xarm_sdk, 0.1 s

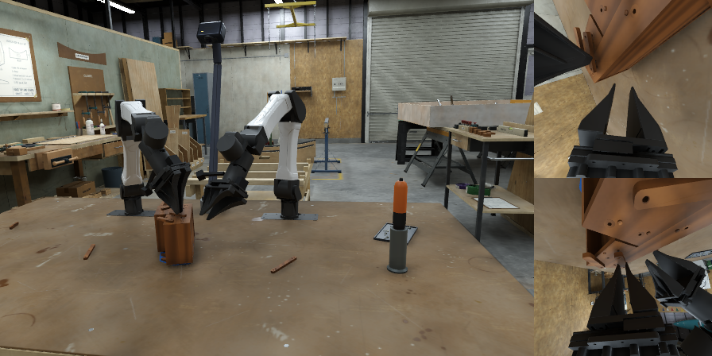R 432 46 136, 26 59 -76, -92 39 0, 9. L 396 111 113, 62 -29 -73, -58 46 -67, 25. Camera 1331 450 419, -96 -17 -21, -17 99 -3
right.set_servo_cartesian([432.4, 45.8, 135.7, -179.7, 40.3, -112.9])
right.set_gripper_position(104)
left.set_servo_cartesian([395.9, 110.8, 113.0, -137.4, 6.5, -122.4])
left.set_gripper_position(281)

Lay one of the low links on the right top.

right.set_servo_cartesian([431.3, 44.9, 137.4, -179.7, 40.3, -112.9])
right.set_gripper_position(0)
left.set_servo_cartesian([395.9, 110.9, 113.2, -137.4, 6.6, -122.5])
